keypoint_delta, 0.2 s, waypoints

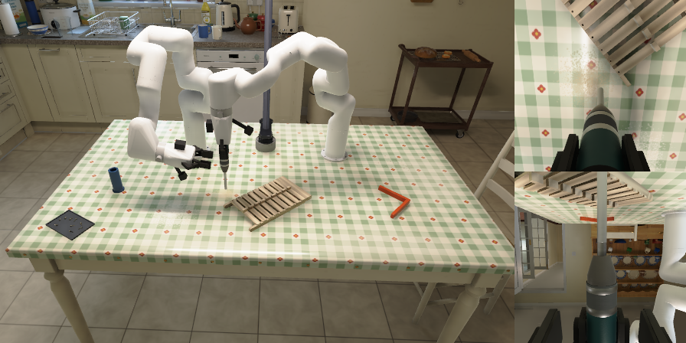R -185 705 1103, 98 17 -1, 1 1 100, 62. L -118 667 1104, 1 100 0, 0 0 -100, 34. Camera 891, 0 57 82, 100 -1 0

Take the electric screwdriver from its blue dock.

R496499500501500501500500501 L500499500500500534500500466
